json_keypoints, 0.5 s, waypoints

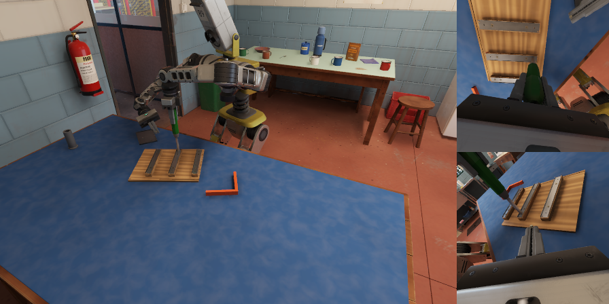R 410 -154 85, 13 90 -42, 92 -27 -29, 2. L 392 5 200, 0 1 -100, -83 -56 -1, 28. Base. Camera 977 959 734, -59 -60 -55, -71 70 -1
{"right": {"points": [394.6, -262.0, 135.6, 400.5, -151.4, 88.2, 420.5, -157.3, 82.0]}, "left": {"points": [391.0, 4.5, 320.3, 371.7, -8.2, 200.2, 411.3, 18.4, 200.5]}, "base": [0.0, 0.0, 0.000]}

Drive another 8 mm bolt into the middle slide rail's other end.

{"right": {"points": [426.8, -248.4, 119.1, 398.8, -133.6, 95.8, 418.6, -130.6, 95.5]}, "left": {"points": [391.1, 4.8, 314.6, 383.3, -0.4, 194.6, 399.9, 10.8, 194.7]}}
